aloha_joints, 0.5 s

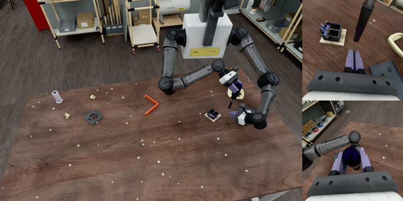R joints 67 13 -64 118 26 -76 -130, 498 105 1017, 69 59 -42, 65 -76 0, 37. L joints 63 27 -71 63 125 -103 77, 525 128 805, -67 -55 -49, -64 77 0, 3. Torso joints 219. Base. Camera 1284 -388 1824, -66 -1 -75, 1 100 -2
[1.108, 0.468, -1.232, 1.095, 2.176, -1.789, 1.338, 0.03, 1.164, 0.221, -1.118, 2.068, 0.451, -1.329, -2.266, 0.40, 0.219, 0.000, 0.000, 0.000]

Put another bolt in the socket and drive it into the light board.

[1.093, 0.475, -1.230, 1.144, 2.177, -1.761, 1.371, 0.00, 1.164, 0.221, -1.119, 2.069, 0.449, -1.329, -2.265, 0.01, 0.219, 0.000, 0.000, 0.000]
